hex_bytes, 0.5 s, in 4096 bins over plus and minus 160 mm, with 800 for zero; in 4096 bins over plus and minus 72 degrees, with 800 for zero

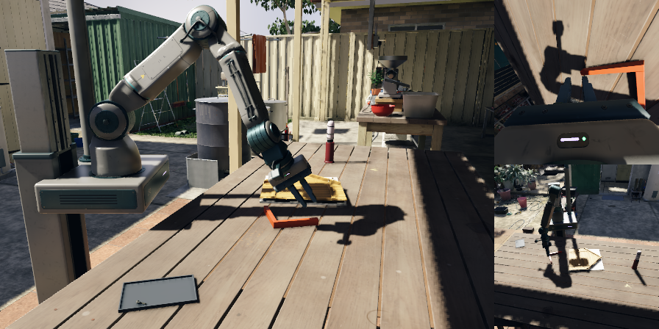R 166 368 1008, 56 82 8, -82 54 16, 20. Base. Camera 451, 0 25 97, 100 1 0

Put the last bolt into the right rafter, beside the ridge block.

C6CA6158182F846A65D13800800800
